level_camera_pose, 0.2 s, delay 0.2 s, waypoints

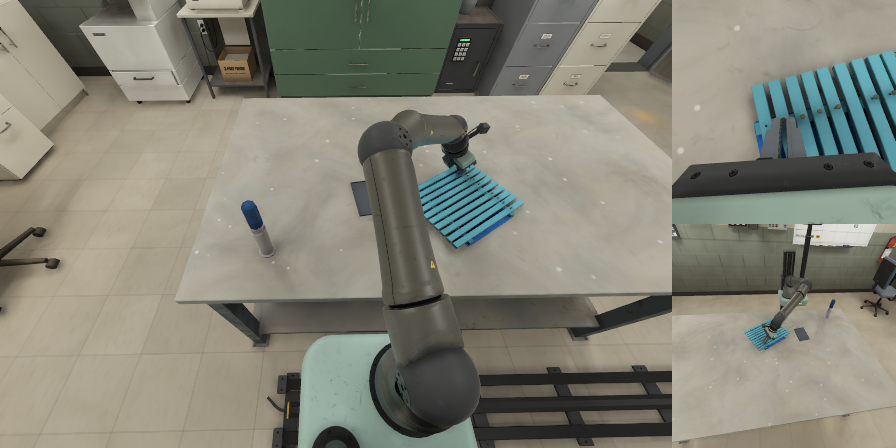R 437 634 680, 50 84 20, 38 -1 -92, 6. Base. Camera 675, 0 82 57, 100 0 0
R609658420550584520538499408006 B500500500

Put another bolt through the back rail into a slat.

R609659420550584521539499408000
